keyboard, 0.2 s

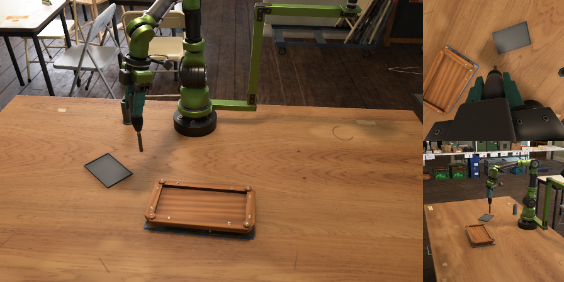R -218 569 885, -17 98 -14, -61 0 79, 35. Camera 830, 1 61 79, 100 -1 0

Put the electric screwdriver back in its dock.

> a38 r4 w28 e9 x10
